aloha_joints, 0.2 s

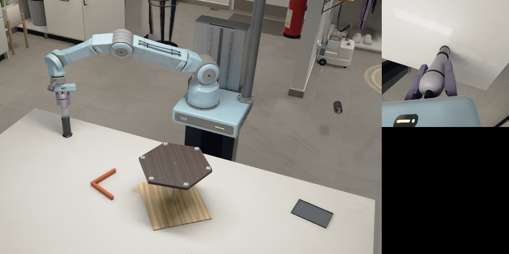R joints 54 64 -27 58 21 84 39, 401 -581 187, 27 16 -95, 51 -86 0, 34. Torso joints 588. Base. Camera 1850 564 1266, -79 -27 -56, -36 93 6
[0.935, 1.121, -0.467, 1.014, 0.372, 1.459, 0.681, 0.47, 0.588, 0.000, 0.000, 0.000]

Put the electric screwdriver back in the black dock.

[0.933, 1.121, -0.467, 1.015, 0.373, 1.458, 0.682, 0.65, 0.589, 0.000, 0.000, 0.000]
